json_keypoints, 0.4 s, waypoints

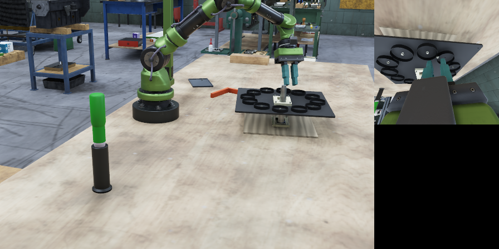R 456 181 126, 19 -36 -91, 88 47 0, 21. Camera 563 -1418 504, -28 90 -33, 95 30 1
{"arm": {"points": [434.1, 224.8, 235.9, 438.3, 171.8, 126.3, 474.7, 191.0, 126.2]}}

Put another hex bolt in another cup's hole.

{"arm": {"points": [441.3, 193.0, 242.9, 447.6, 163.8, 124.9, 469.8, 198.4, 124.7]}}
